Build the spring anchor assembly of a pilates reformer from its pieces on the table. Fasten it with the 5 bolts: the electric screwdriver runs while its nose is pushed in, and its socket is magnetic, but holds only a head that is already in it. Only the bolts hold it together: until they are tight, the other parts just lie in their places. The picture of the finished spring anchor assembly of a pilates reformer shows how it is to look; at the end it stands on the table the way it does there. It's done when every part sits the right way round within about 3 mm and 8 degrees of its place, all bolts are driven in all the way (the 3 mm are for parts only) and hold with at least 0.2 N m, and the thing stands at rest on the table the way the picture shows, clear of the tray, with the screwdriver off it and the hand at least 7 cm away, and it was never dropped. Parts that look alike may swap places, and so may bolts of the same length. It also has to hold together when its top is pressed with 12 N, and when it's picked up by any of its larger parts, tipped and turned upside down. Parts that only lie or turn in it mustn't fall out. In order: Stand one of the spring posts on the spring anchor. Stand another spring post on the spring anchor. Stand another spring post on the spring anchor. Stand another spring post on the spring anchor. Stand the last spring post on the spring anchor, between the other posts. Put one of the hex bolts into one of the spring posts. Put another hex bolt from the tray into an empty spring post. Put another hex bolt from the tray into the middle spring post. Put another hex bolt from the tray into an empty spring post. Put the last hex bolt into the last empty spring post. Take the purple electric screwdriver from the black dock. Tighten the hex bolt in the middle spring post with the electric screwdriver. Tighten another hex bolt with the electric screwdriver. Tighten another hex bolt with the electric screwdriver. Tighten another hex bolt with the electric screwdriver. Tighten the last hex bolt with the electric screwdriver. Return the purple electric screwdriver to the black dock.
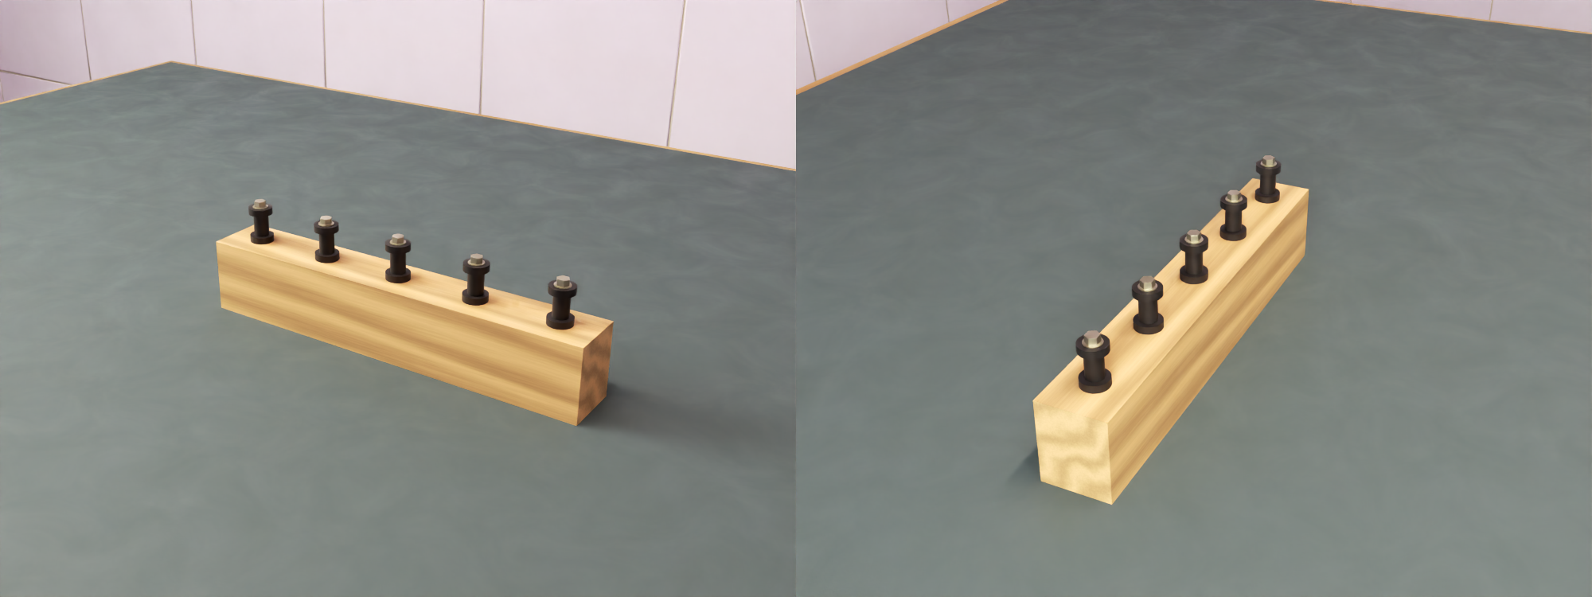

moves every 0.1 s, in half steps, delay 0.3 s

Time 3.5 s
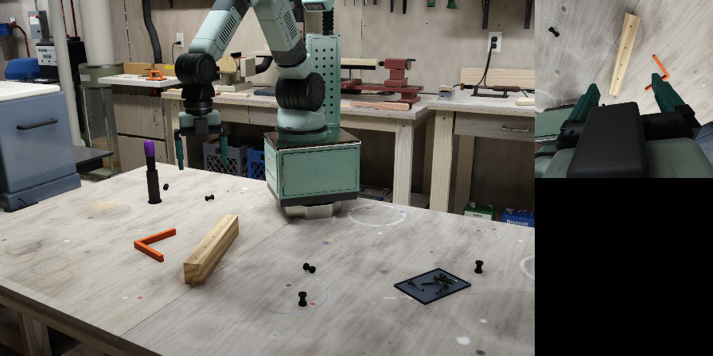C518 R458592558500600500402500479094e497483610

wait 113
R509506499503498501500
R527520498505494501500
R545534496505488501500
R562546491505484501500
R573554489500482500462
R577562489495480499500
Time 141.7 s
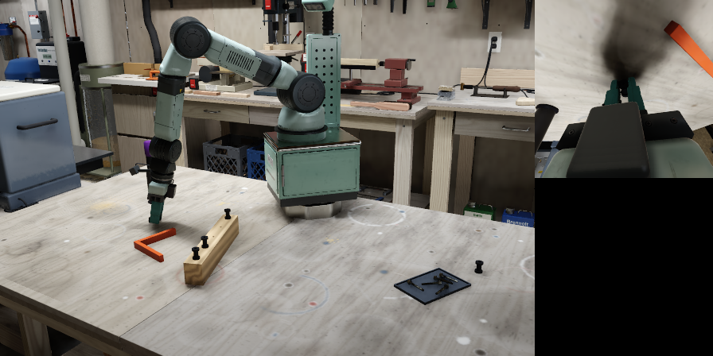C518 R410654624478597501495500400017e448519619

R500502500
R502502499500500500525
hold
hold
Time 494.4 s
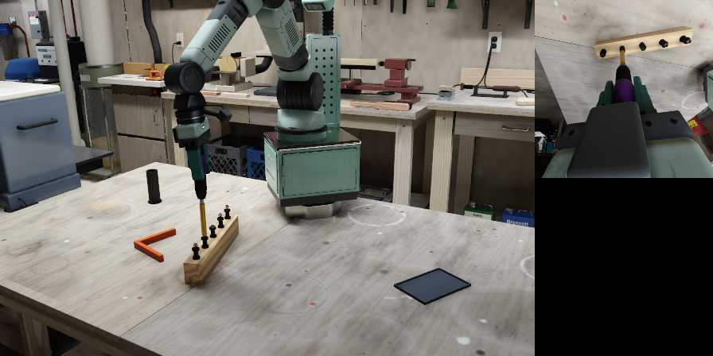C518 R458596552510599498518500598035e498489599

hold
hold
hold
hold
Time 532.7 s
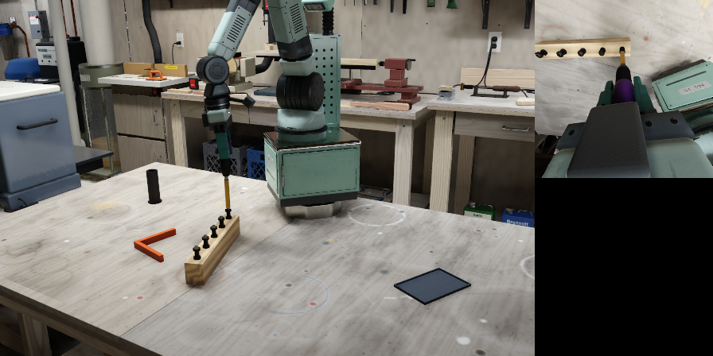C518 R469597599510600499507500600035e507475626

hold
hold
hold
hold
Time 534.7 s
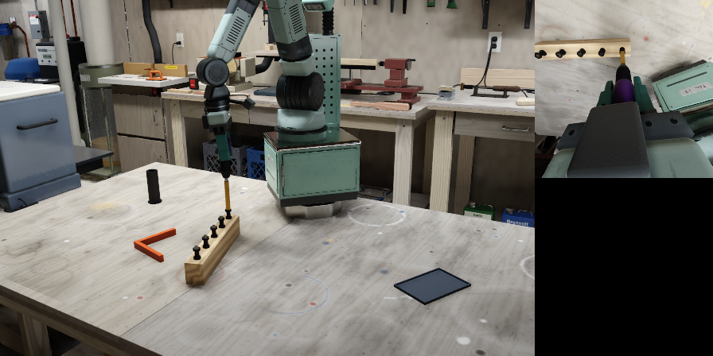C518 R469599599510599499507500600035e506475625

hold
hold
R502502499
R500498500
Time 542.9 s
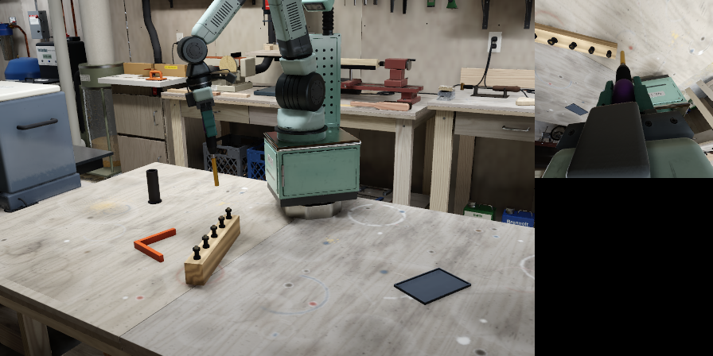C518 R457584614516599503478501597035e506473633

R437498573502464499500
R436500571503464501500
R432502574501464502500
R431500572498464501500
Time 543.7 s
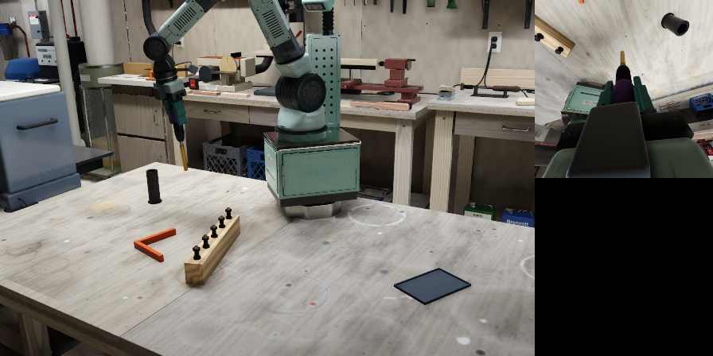C518 R428582646515598513430501571035e487479632

R433504571494468506500
R437504566494470506500
R447504555495474503500
R459506544495480503500
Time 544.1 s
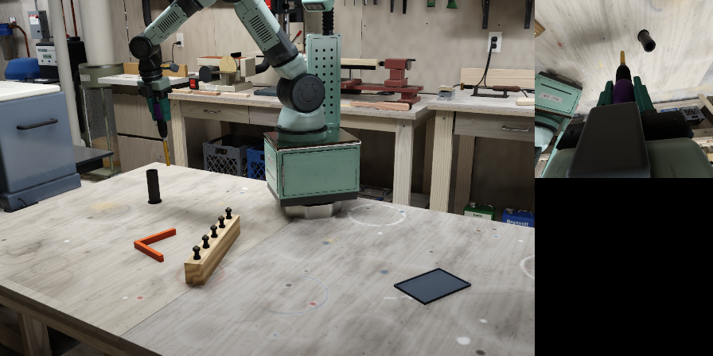C518 R413583663509599514413501550035e476484637

R473514528495486503500
R485520514498492501500
R493526504
R497532499
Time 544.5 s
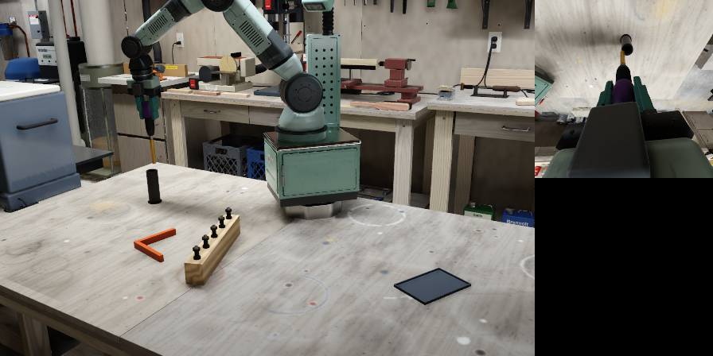C518 R401584675504599511405500532035e467489644

R502538499
R503544501
R503546501
R503550498
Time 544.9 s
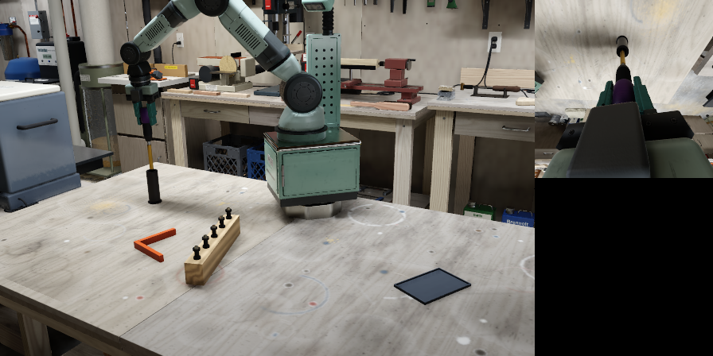C518 R398590677503599510404500529035e464492646

R503550498
R503546501
R501540502
R500536500
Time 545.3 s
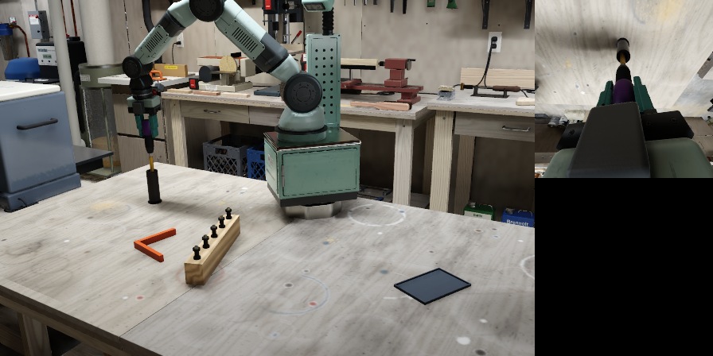C518 R399601677503599510404500529035e459496646

R499532498
R499526498
R500522500
R498518501
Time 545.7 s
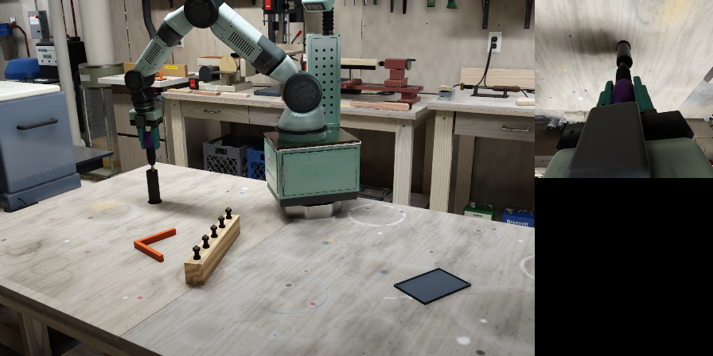C518 R399611677503599510404500529035e455500646

R498514501
R500516500
R501518502
hold
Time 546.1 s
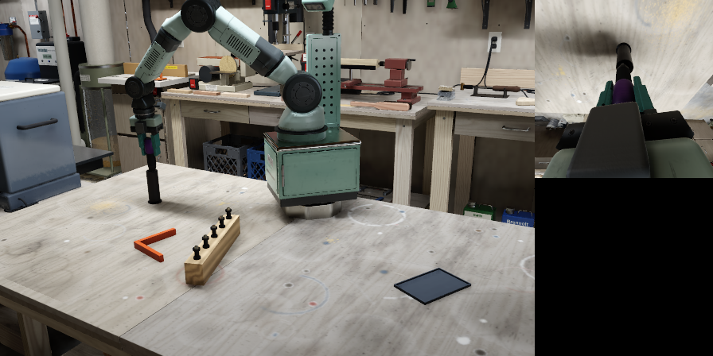C518 R399615677503599510404501529035e453503647

hold
R501520502501500502523
hold
hold
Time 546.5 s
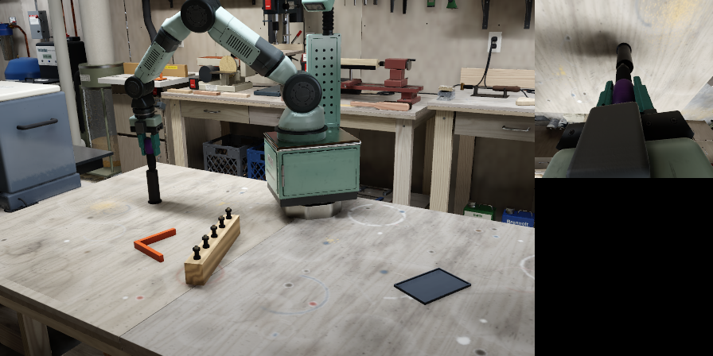C518 R399615677504600509404501529035e453503647

hold
R499498498501500502500
hold
hold
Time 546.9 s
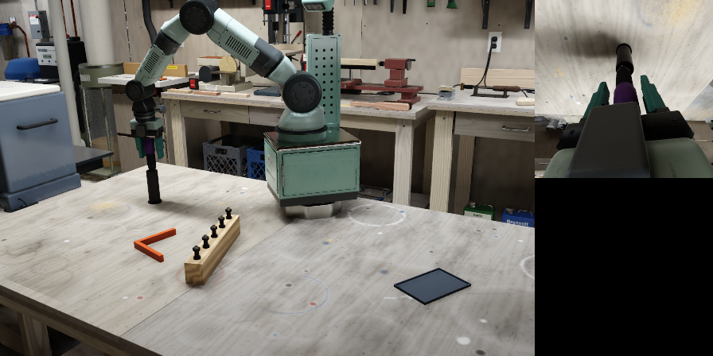C518 R399618677504599509404501529058e452504648

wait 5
R500496500
R500490500
R501478502
R500466504
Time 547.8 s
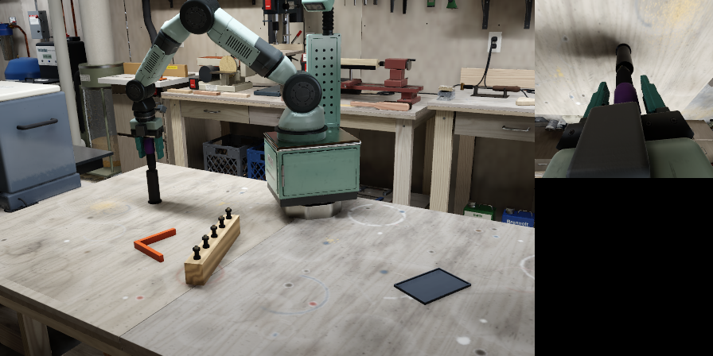C518 R399618677503599510404500529058e452504647

R500454504
R498442501
R499442498
R501444497
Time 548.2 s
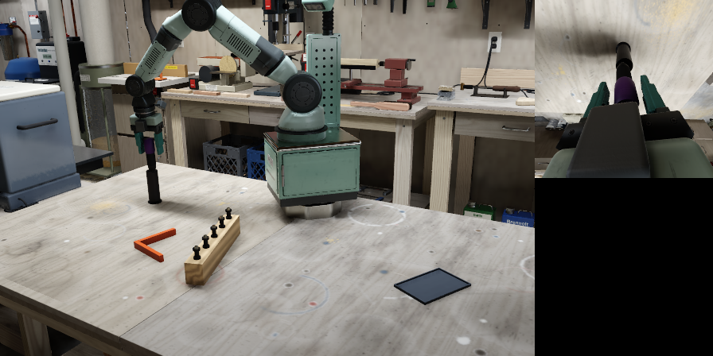C518 R399613677503599510404500529058e454501647

R501454497
R499466498
R499480498
R499494498
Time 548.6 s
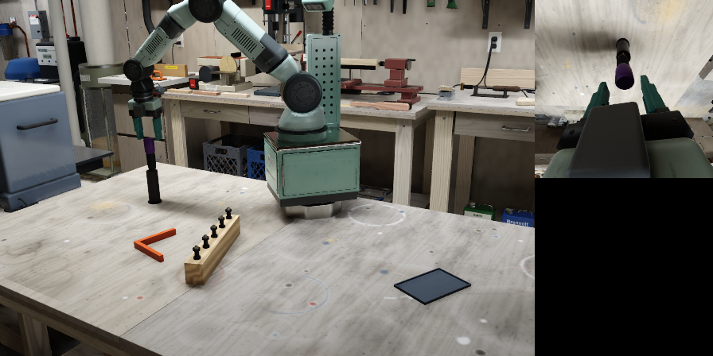C518 R399600677503599510404500529058e460495647

hold
R500500500
hold
hold
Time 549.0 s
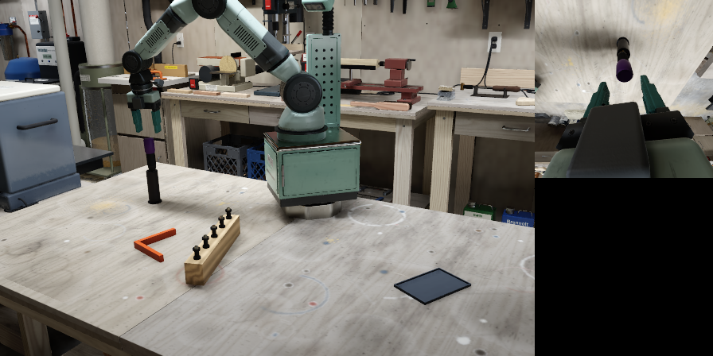C518 R399596677503599510404500529058e462494646

hold
hold
hold
hold
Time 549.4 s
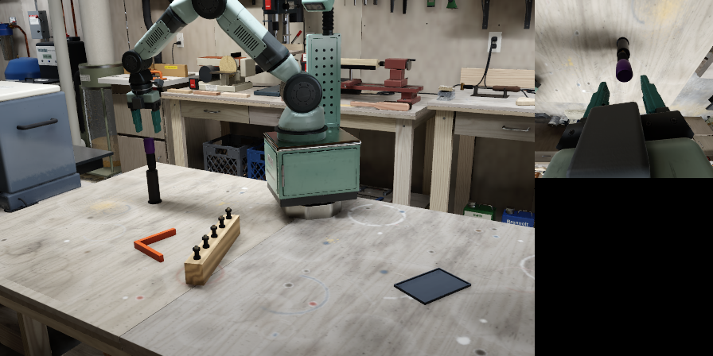C518 R399596677503599510404500529058e462494646

hold
hold
hold
hold
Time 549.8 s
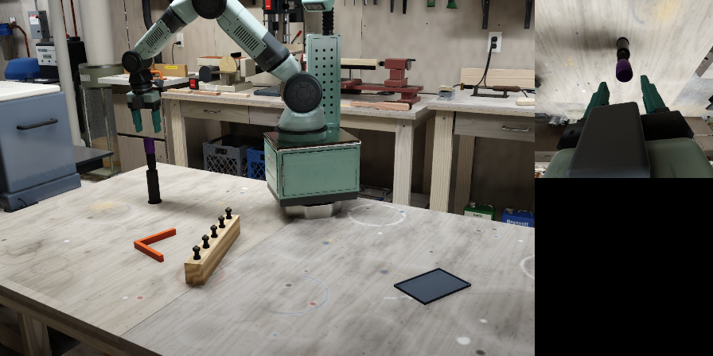C518 R399596677503599510404500529058e462494646

done
